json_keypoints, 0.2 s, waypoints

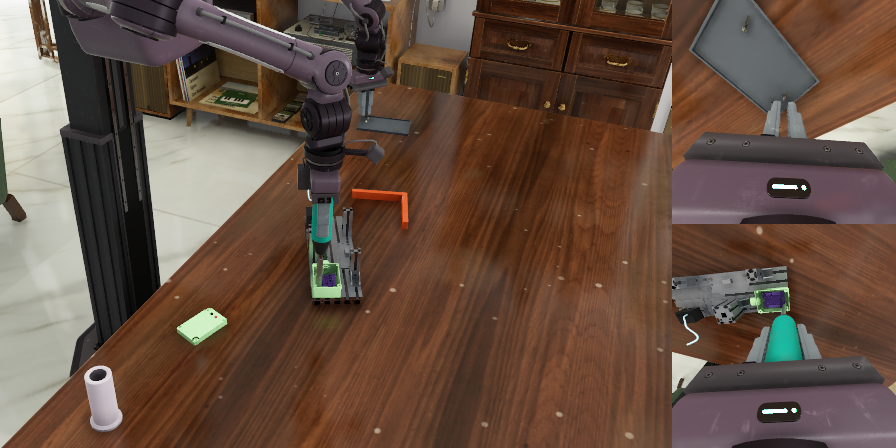R 526 -230 184, 0 0 -100, 43 -90 0, 36. L 337 595 37, 0 0 -100, -63 -78 0, 9. Base. Camera 899 -1228 873, -28 79 -54, 93 35 4
{"right": {"points": [526.1, -229.3, 304.2, 514.3, -204.5, 184.1, 538.5, -255.1, 184.3]}, "left": {"points": [336.9, 595.0, 157.4, 328.1, 584.0, 37.4, 346.3, 606.4, 37.4]}, "base": [0.0, 0.0, 0.000]}

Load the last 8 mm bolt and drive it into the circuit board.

{"right": {"points": [526.4, -232.5, 304.6, 516.6, -212.1, 184.5, 536.6, -253.8, 184.7]}, "left": {"points": [336.8, 595.1, 157.4, 324.8, 580.2, 37.4, 349.3, 610.3, 37.5]}, "base": [-0.1, 0.0, 0.000]}
